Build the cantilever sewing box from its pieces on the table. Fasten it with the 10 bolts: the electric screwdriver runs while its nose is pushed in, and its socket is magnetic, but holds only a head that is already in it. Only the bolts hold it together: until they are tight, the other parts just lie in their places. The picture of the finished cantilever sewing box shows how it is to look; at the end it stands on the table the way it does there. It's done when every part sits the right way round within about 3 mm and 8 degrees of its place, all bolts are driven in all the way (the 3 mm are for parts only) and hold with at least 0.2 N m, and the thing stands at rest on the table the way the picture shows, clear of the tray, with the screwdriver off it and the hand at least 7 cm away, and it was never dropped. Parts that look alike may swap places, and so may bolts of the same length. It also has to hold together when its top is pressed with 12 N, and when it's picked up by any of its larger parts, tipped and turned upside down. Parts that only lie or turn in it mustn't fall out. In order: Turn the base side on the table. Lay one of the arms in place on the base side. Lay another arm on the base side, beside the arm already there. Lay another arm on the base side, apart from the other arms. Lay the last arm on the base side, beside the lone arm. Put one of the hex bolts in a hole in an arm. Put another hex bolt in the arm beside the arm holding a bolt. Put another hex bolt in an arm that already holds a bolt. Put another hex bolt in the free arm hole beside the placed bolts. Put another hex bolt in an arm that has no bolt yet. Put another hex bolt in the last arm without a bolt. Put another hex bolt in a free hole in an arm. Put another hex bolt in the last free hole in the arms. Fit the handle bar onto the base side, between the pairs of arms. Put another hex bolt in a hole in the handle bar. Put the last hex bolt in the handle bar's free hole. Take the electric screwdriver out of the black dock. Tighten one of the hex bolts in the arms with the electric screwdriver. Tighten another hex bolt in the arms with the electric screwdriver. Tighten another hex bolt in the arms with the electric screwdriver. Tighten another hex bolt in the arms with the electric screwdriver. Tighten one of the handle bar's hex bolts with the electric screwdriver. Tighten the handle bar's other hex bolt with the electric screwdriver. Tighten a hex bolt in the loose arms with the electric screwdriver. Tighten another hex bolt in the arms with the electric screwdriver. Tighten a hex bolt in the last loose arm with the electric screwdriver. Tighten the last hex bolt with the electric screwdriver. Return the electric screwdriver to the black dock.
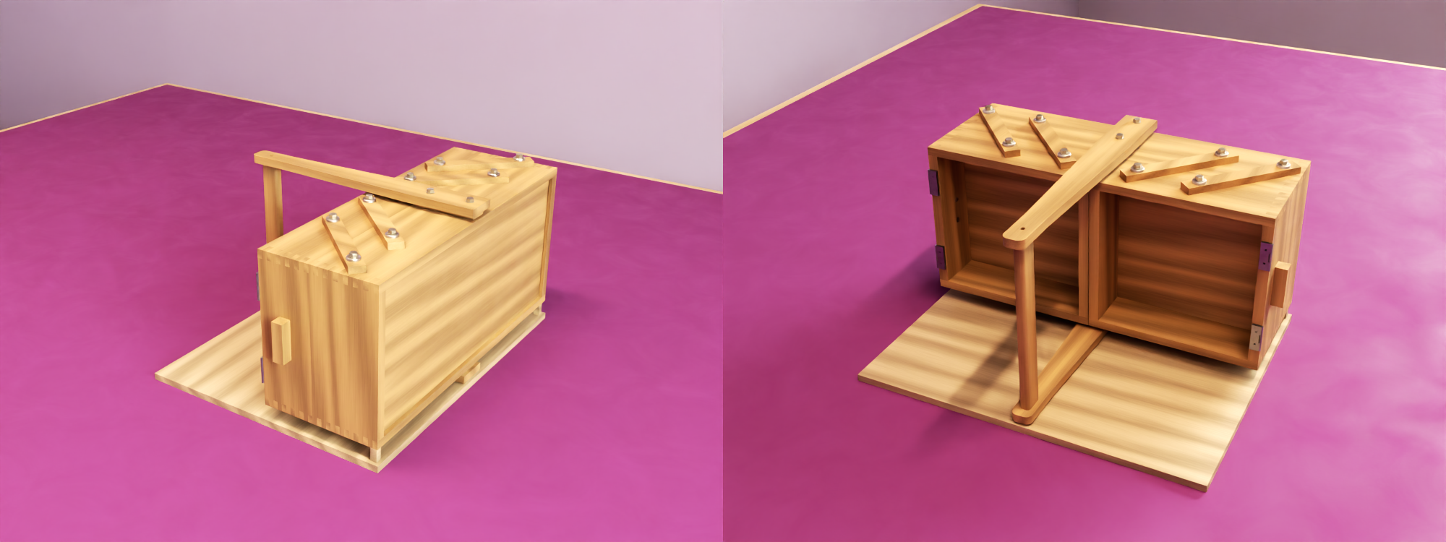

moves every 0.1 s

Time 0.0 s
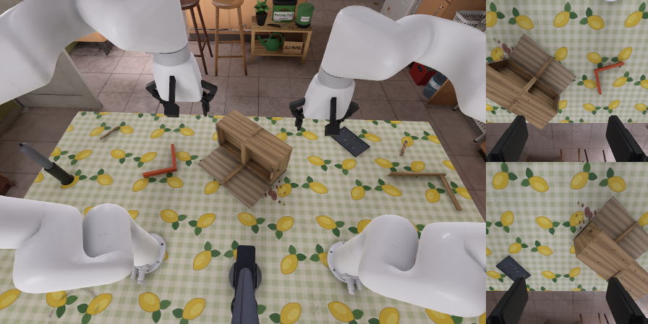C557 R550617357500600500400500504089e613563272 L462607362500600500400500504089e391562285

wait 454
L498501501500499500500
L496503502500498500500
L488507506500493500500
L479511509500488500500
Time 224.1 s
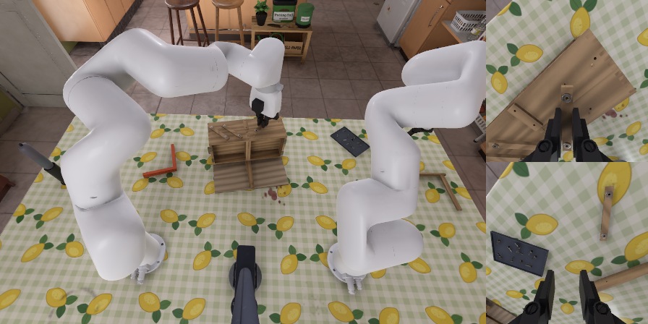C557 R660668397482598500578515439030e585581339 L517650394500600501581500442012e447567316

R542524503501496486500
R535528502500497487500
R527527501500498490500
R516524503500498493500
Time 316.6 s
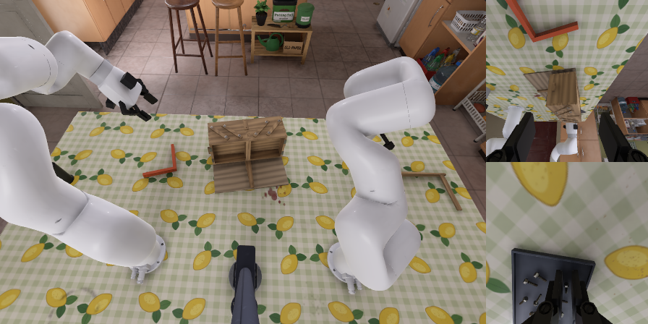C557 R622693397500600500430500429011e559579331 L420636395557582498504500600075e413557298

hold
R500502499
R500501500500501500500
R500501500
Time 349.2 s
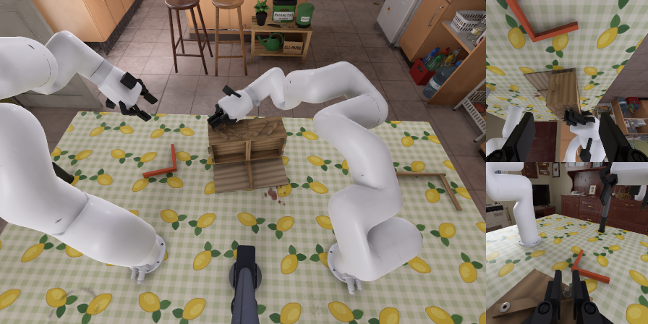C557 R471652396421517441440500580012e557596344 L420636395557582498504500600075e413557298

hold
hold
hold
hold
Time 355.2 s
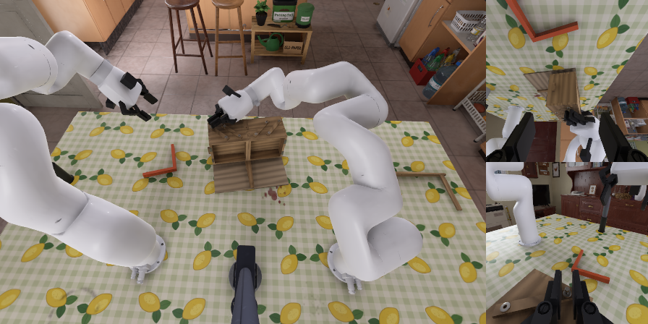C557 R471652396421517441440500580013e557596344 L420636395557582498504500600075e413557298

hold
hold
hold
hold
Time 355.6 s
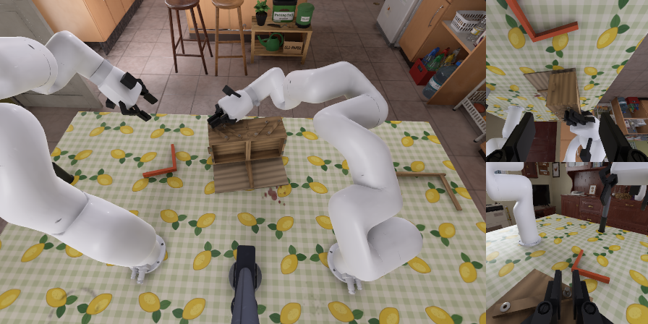C557 R471652396421517441440500580013e557596344 L420636395557582498504500600075e413557298

hold
hold
hold
hold
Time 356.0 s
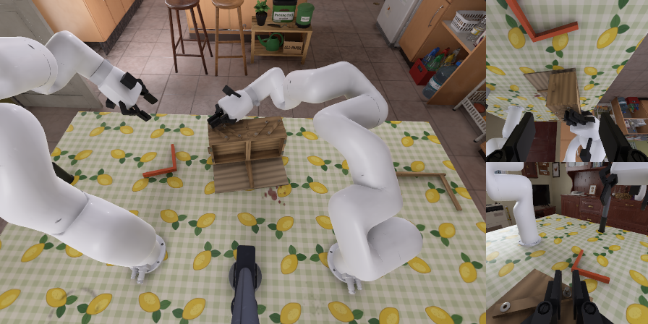C557 R471652396421517441440500580013e557596344 L420636395557582498504500600075e413557298

hold
hold
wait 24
R501497500
R504493501
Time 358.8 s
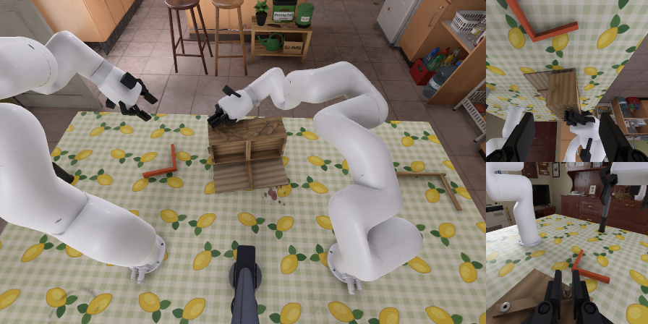C557 R471652396421517441440500580013e557596344 L420636395557582498504500600075e413557298

R510485504501500498500
R519480506502501495503
R529478507504501492500
R539484506504501489500
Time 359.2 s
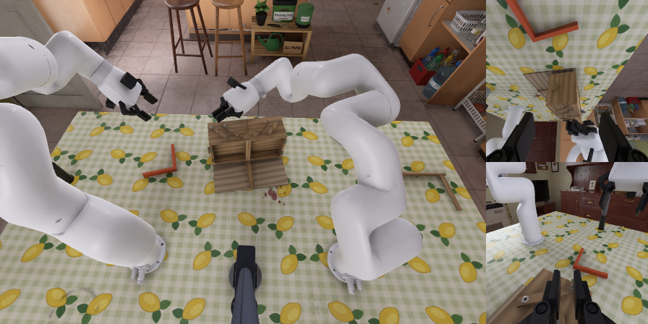C557 R476645397422522442441501581016e561590341 L420636395557582498504500600075e413557298

R547492505504501487496
R552498504505501487500e509480487
R555500504506501486500
R554499504505501486500
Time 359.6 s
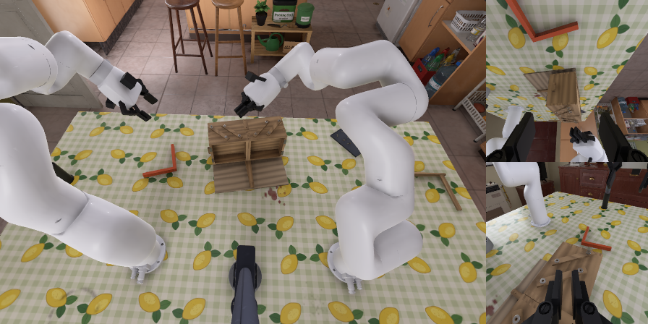C557 R496642399426539446443505582011e565581335 L419636395557582498504500600075e413557298

R555498505505501486500
R555498505505501486500
R553498505506501486500
R552499506506502486500
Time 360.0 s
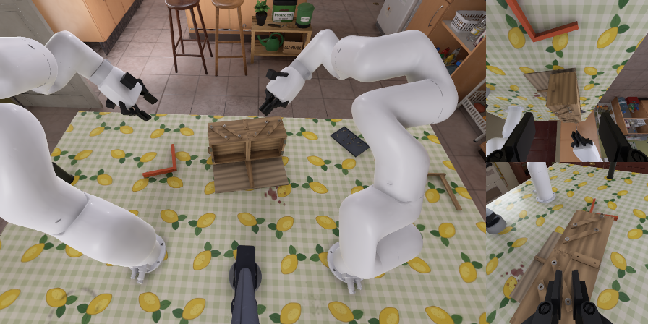C557 R519642401434557451447510584011e570575331 L420636395557582498504500600075e413557298

R554501506506502486500
R554503505506502486500e504491490
R554505506506503486500
R551509506506503487500
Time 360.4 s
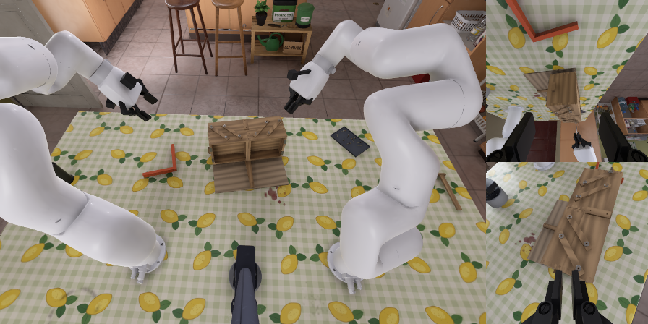C557 R544643404446575460453513588011e573571326 L420636395557582498504500600075e413557298

R550512506506503487500
R551514506507503487500
R549518504507503487500
R548520504507503487500
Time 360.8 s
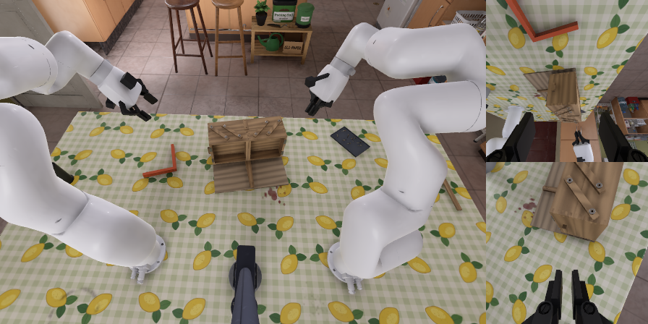C557 R565649406459586470460512591011e575568323 L419636395557582498504500600075e413557298

R547523505507503487500
R547526506507504487500e498498496
R547529505507504487500
R546530504508504487500
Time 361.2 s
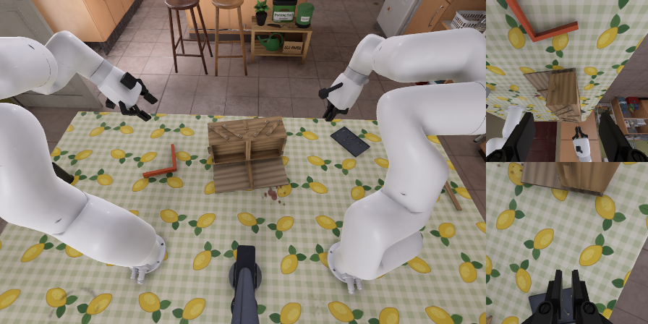C557 R585659408474595480467510594011e575567322 L420636395557582498504500600075e413557298

R546529504508504487500
R544528505509504487500
R540531505508504488500
R538534504508504489500
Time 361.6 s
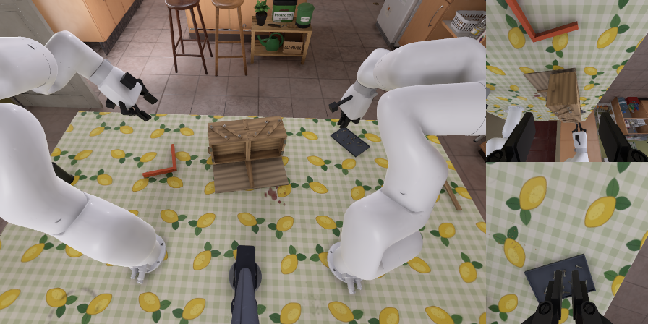C557 R604671410490599492473505596011e576568323 L419636395557582498504500600075e413557298

R527532503507503491500
R519528502505502493500e493507509
R508519501503501496500
R502510500
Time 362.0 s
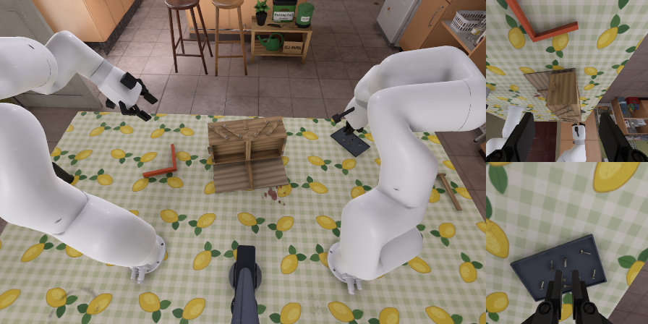C557 R612682411499600499477501597011e574571326 L420636395557582498504500600075e413557298

hold
R499502500
hold
R500500500
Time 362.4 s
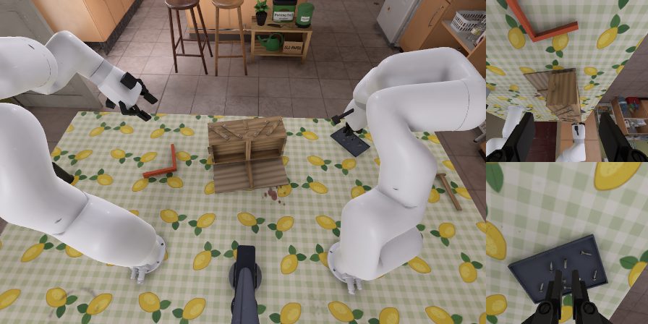C557 R612683411500600499477500597011e574571326 L420636395557582498504500600075e413557298

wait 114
R500501500
R500503500
R499506499
R499510498500501500500
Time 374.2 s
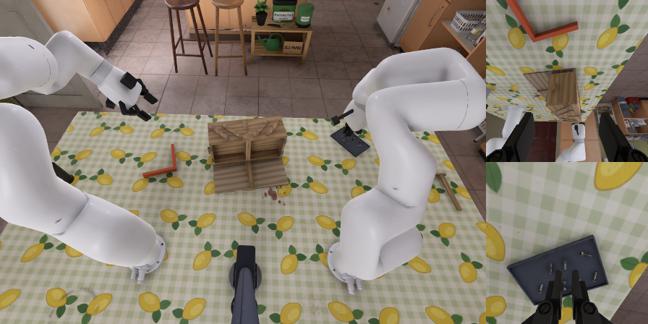C557 R612684411500600500477500597011e574571327 L420636395557582498504500600075e413557298

R499513498
R500515498
R500513500
R500511499
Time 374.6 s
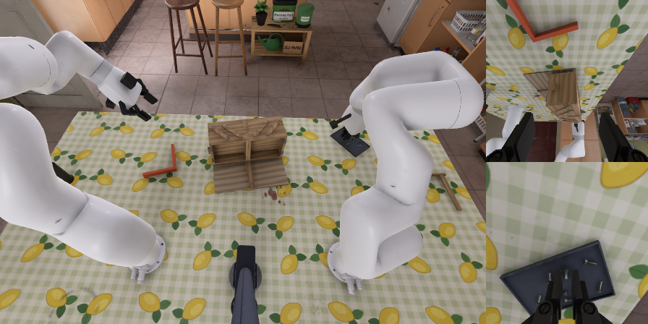C557 R612689410500600500478500597011e574573329 L420636395557582498504500600075e413557298

R500508500
R501507500
R500506499
R500504500
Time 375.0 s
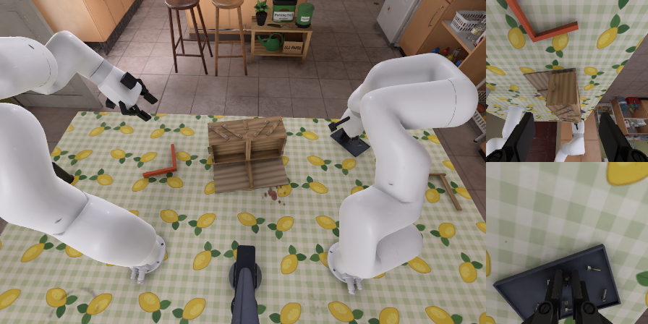C557 R612693410500600499478500597011e574574331 L419636395557582498504500600075e413557298

R500503500
R500502500
hold
hold
R500500499500500500494
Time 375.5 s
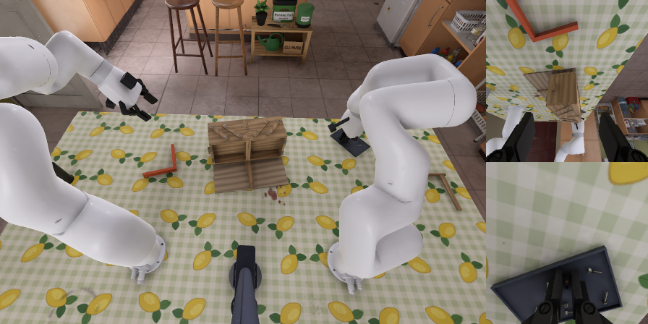C557 R612694410500600500478500597011e574574331 L420636395557582498504500600075e413557298

R500500499500500500494
R500500500500500500489
hold
hold
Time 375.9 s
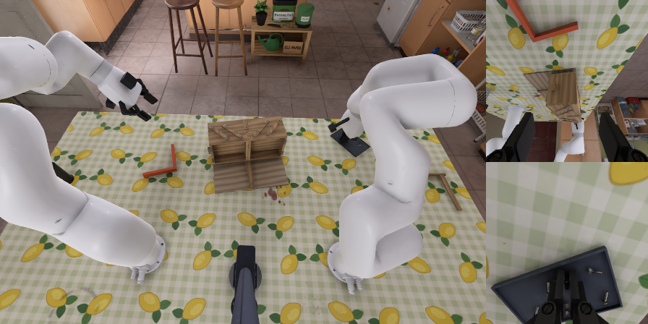C557 R612694410500600500478500597006e574574331 L420636395557582498504500600075e413557298

hold
R500500500
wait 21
R500498501500499500500
R501496502500494500500
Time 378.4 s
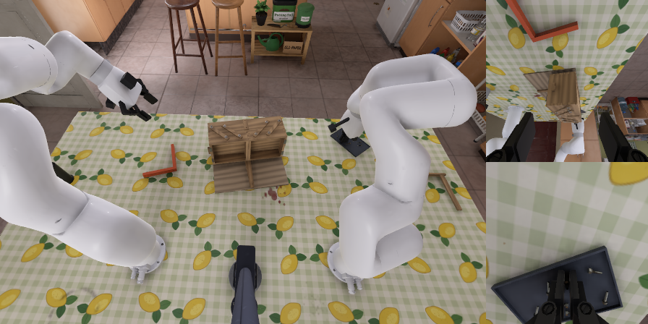C557 R612694410500600500477500597006e574574331 L420636395557582498504500600075e413557298

R502493503500487500500
R503496502500481500500
R503500503500478500500
R503503502500482500500e502502503
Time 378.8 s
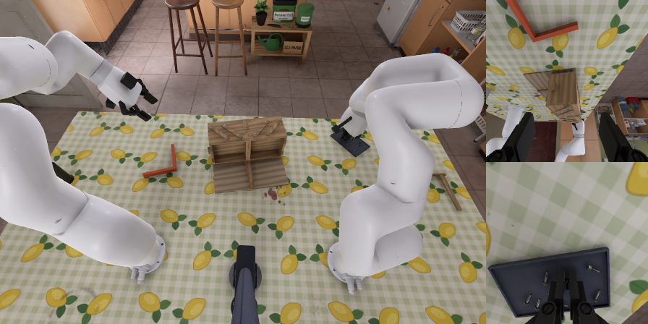C557 R613692411500600500458500591006e576574331 L420636395557582498504500600075e413557298

R502503502500490500500
R501504500500496500500
R500503500
R500502500
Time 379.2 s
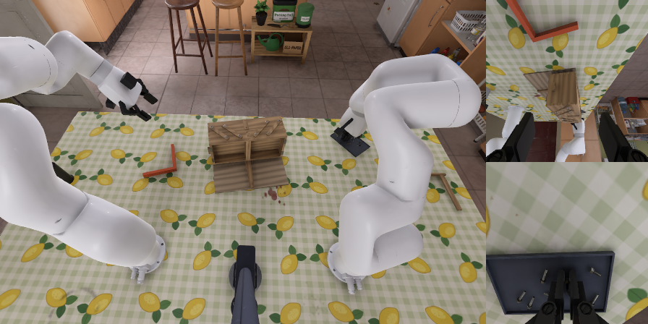C557 R614693411500600500446500584006e576575332 L420636395557582498504500600075e413557298

R499501500500500500514
R500501500500500500505
hold
hold
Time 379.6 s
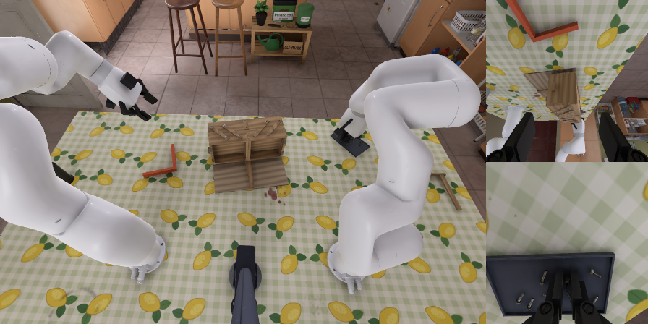C557 R614694412500600500446500584012e576575332 L420636395557582498504500600075e413557298

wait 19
R499500500
R498499499500499500500
R497498499
R496498498500499500500
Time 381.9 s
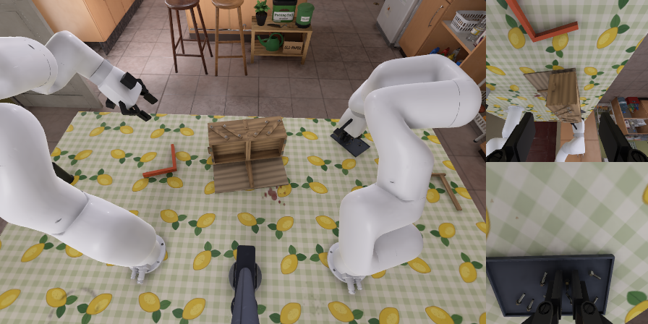C557 R613693411500600500445500584011e576574331 L420636395557582498504500600075e413557298

R496499497
R496501497
R497502498
hold
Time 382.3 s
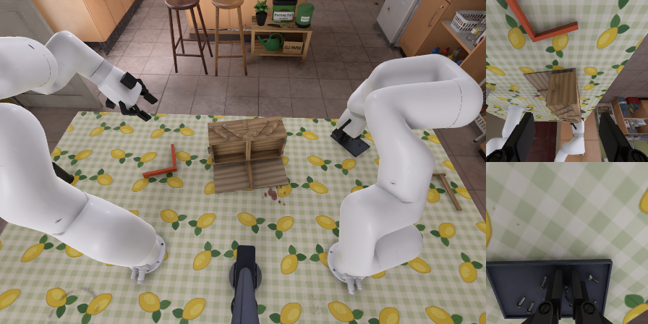C557 R612693410500600500445500583011e576574331 L420636395557582498504500600075e413557298

R500501500
R500500501500500500489
hold
hold
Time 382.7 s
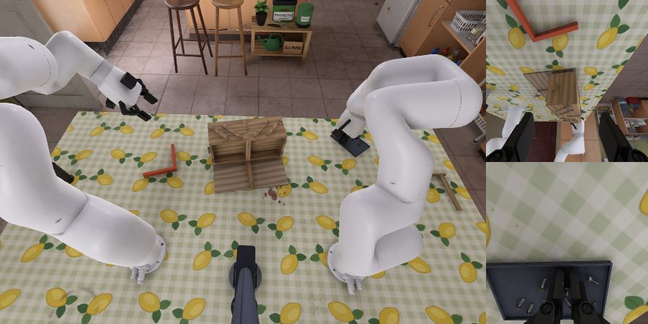C557 R611694410500600500445500583007e576574331 L419636395557582498504500600075e413557298

hold
hold
hold
hold
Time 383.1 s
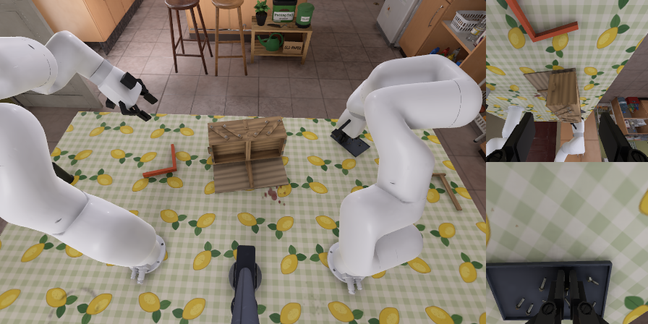C557 R611694410500600500445500583006e576574331 L419636395557582498504500600075e413557298

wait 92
R500498500
R499495499
R495486499499500502500
R489476499498499503500
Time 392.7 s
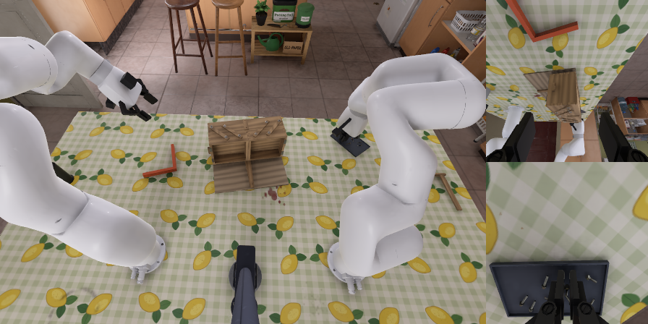C557 R610691410499600499445500584006e576573329 L419636395557582498504500600075e413557298

R480466500496499506500
R471463497493499508500
R465463497492500510500
R460463498491500512500
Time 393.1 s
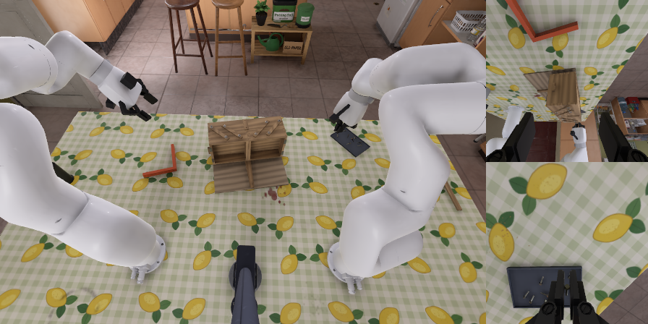C557 R598675409487599491444500583006e577568323 L420636395557582498504500600075e413557298

R459466497490499513500
R458465497490499513500e498501502
R457465497490499513500
R455467496490499513500
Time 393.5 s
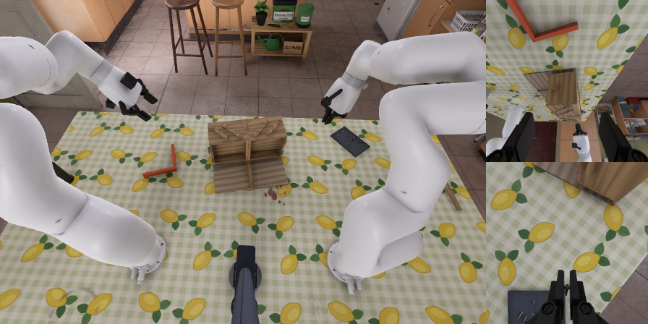C557 R580660408470593478443502582006e577568322 L420636395557582498504500600075e413557298

R455468495490500513500
R454468495491500513500
R454472494491499513500
R453474492490499514500
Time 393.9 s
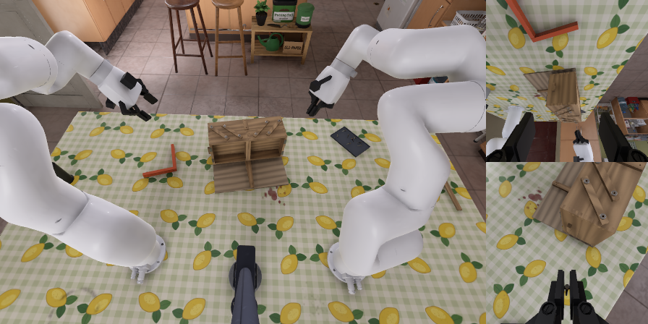C557 R564649406457584468442501582006e577569324 L420636395557582498504500600075e413557298

R451481492490500513500
R449486494491500513500
R445492495491499514500e491510512
R447496496491500513500
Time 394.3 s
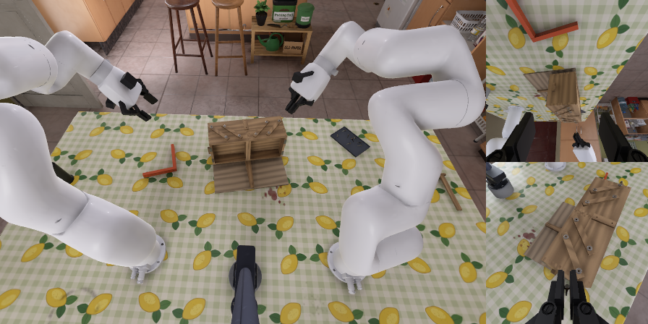C557 R540642402442568456441502581006e575571328 L420636395557582498504500600075e413557298

R448498497491500513500
R447497498491500513500
R448499498491500513500
R448497497491500513500
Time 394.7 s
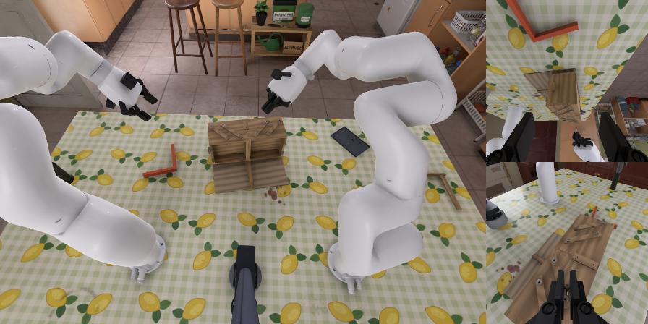C557 R518641401431551448440501580006e572577334 L420636395557582498504500600075e413557298

R447498496491500513500
R445498495491500513500
R447500495491501513500e487517511
R451502495492501513500
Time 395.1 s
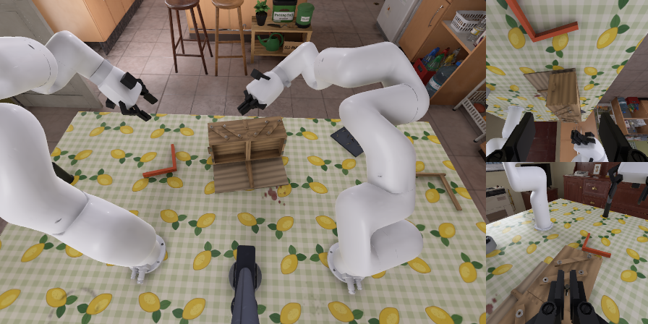C557 R496640400424531443440501580006e568584339 L420636395557582498504500600075e413557298

R458509496493501511500
R467515498494501509500
R479517499496501506500
R489516498498500503500
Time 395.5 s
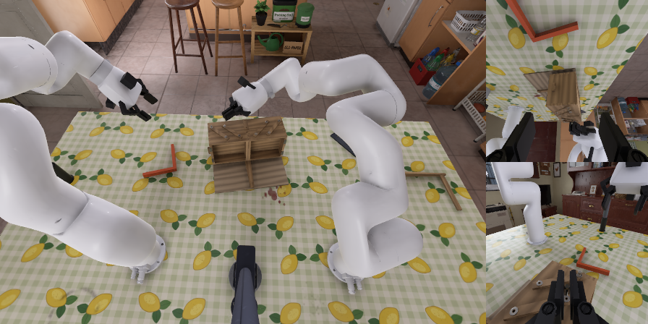C557 R484646398421518441440500580006e564592344 L419636395557582498504500600075e413557298

R495510499
R498506499
R500503499
hold
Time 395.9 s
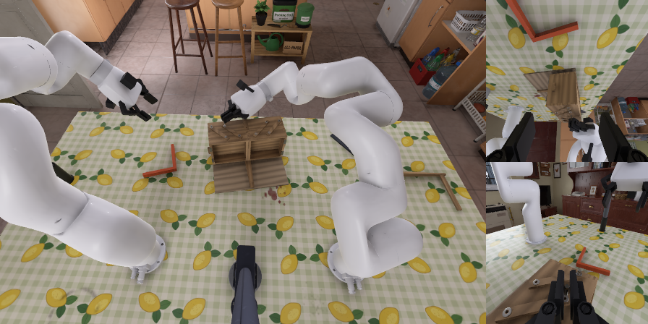C557 R483648398421517441440500580006e563593344 L419636395557582498504500600075e413557298

hold
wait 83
R500501500
R500503499
R500505499
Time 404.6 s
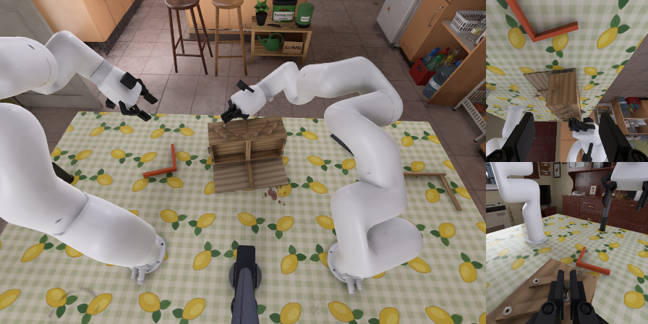C557 R483649398421518441440500580006e563593344 L420636395557582498504500600075e413557298

R500505499
R500504499
R500502499
R500502499
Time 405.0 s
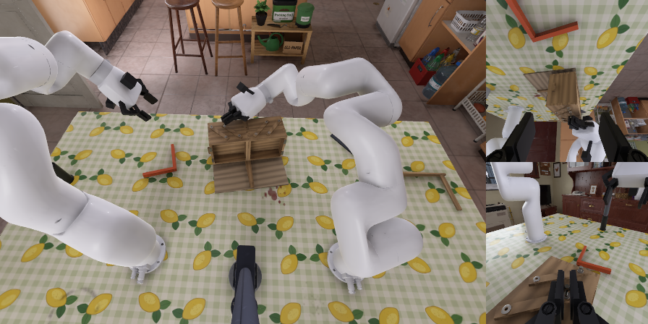C557 R483650398421518441440500580006e563593344 L420636395557582498504500600075e413557298

hold
R501501500
R501502500
hold
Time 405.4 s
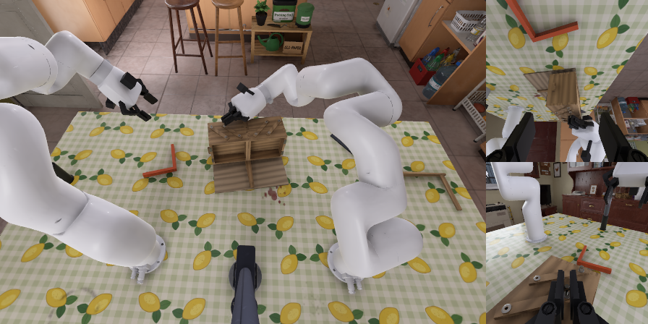C557 R483651397421517441440500580006e563593344 L420636395557582498504500600075e413557298

R500503500
R500504500
hold
hold
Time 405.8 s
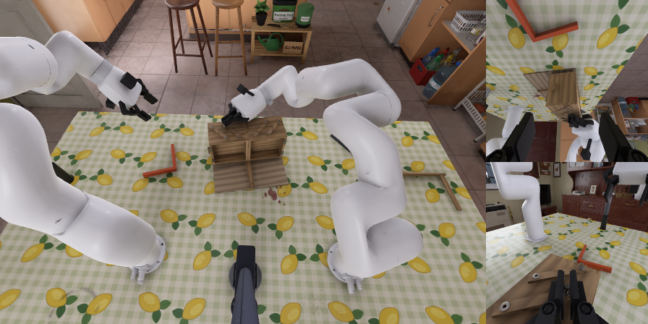C557 R483652397421517441440500580006e563594345 L420636395557582498504500600075e413557298

hold
hold
hold
hold
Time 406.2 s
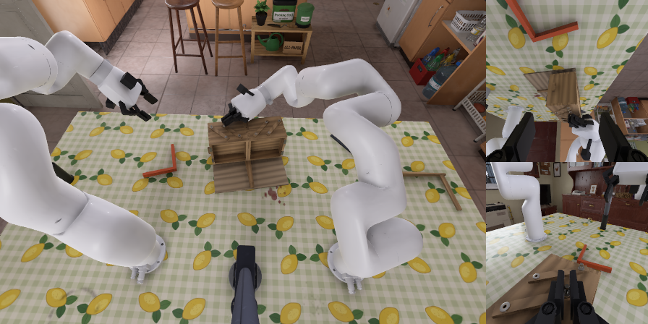C557 R483652397421518441440500580006e563594345 L420636395557582498504500600075e413557298

hold
hold
hold
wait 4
R500500500500500500514
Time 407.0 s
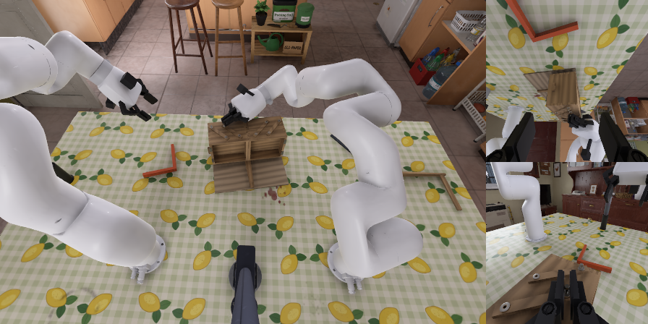C557 R483652397421518441440500580006e563594345 L420636395557582498504500600075e413557298

R500500500500500500506
hold
hold
hold
